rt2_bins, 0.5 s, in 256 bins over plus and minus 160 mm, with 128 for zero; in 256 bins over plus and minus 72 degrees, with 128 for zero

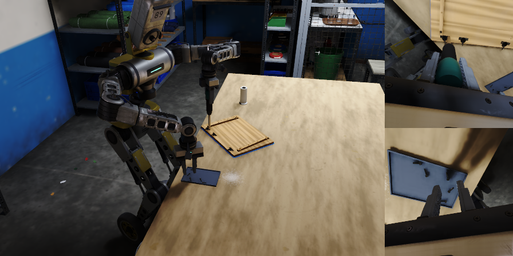R 467 -236 42, 0 0 -100, -63 -77 0, 30. L 333 117 185, 0 0 -100, 83 -56 0, 36. Base. Camera 1139 -1091 888, -52 69 -51, 81 59 -4

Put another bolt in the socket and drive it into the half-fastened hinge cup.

0 128 128 124 128 128 128 202 128 128 128 128 128 128 195 128 128 128
